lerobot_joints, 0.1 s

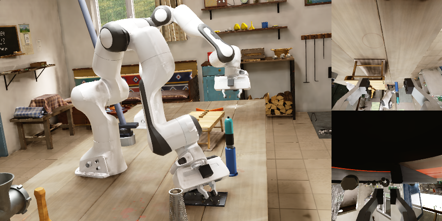R joints -35 31 4 128 -149 27 -18, 528 -632 29, 48 -52 -70, 73 68 0, 11. L joints -9 6 6 138 35 45 -126, 531 337 164, -5 -42 -91, 99 -11 0, 60. Camera 720 -1784 579, -26 94 -22, 97 24 -9
{"right_j1.pos": -34.5, "right_j2.pos": 31.1, "right_j3.pos": 4.4, "right_j4.pos": 128.1, "right_j5.pos": -149.0, "right_j6.pos": 26.6, "right_j7.pos": -18.0, "right_grip.pos": 14, "left_j1.pos": -8.9, "left_j2.pos": 6.2, "left_j3.pos": 5.7, "left_j4.pos": 138.4, "left_j5.pos": 34.7, "left_j6.pos": 45.3, "left_j7.pos": -126.3, "left_grip.pos": 75}

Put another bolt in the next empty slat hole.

{"right_j1.pos": -34.6, "right_j2.pos": 32.2, "right_j3.pos": 4.5, "right_j4.pos": 127.6, "right_j5.pos": -149.4, "right_j6.pos": 27.3, "right_j7.pos": -17.6, "right_grip.pos": 14, "left_j1.pos": -8.9, "left_j2.pos": 6.2, "left_j3.pos": 5.7, "left_j4.pos": 138.4, "left_j5.pos": 34.7, "left_j6.pos": 45.3, "left_j7.pos": -126.3, "left_grip.pos": 75}
